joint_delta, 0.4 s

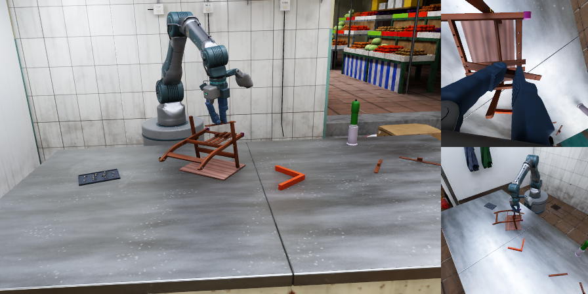R joints -23 31 83 7 71 -17, 555 253 187, -13 8 -99, -59 80 14, 17. Torso joints 55. Base. Camera 1906 202 534, -95 3 -32, 4 100 -3

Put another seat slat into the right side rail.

R551509518526497256495
